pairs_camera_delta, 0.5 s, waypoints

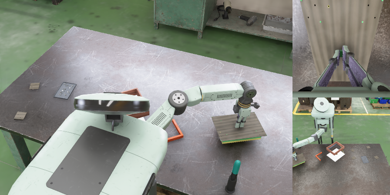R 502 141 1812, 2 73 69, 14 68 -72, 7. Base. Camera 1448, -1 -73 -69

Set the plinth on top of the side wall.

position x=-96 y=-54 z=-36 rotation rx=-0.6 ry=-23.4 rz=-21.0 grip=+1 | base forward=+0 left=+0 turn_left=+0.0
